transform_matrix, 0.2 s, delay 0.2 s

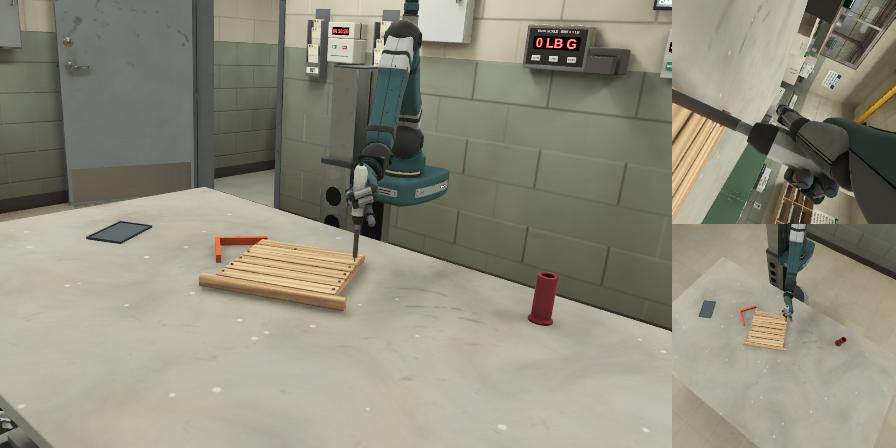R 250 -584 164, -28 -90 -33, 94 -33 10, 0, tips 65 96 79, 22 32 68, 4 34 59. Base. Camera 977 -1580 501, -57 77 -29, 79 60 6
matrix: 0.197 0.940 -0.278 0.250 0.287 -0.326 -0.901 -0.584 -0.938 0.097 -0.334 0.164; gripper: 0.000; thumb: 0.065 0.096 0.079; index: 0.022 0.032 0.068; middle: 0.004 0.034 0.059
base: 0.000 0.000 0.000

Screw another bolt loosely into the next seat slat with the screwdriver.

matrix: 0.197 0.941 -0.277 0.250 0.291 -0.326 -0.900 -0.584 -0.936 0.097 -0.338 0.162; thumb: 0.064 0.095 0.079; index: 0.022 0.034 0.063; middle: 0.005 0.038 0.054
